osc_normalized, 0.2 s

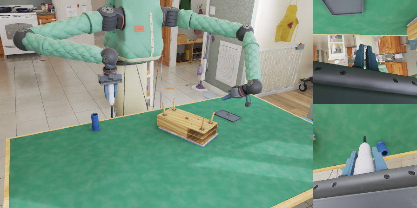R 608 -402 233, 0 0 -100, -1 -100 0, 35. L 694 299 130, -75 -31 -59, 17 -94 28, 6. Base. Camera 1829 -773 766, -81 42 -42, 45 89 2

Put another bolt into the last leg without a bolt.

[0.000, 0.000, 0.000, 0.000, 0.000, 0.000, 1.00, 0.122, -0.146, 0.203, -0.228, -0.259, -0.218, 1.00, 0.000, 0.000, 0.000]
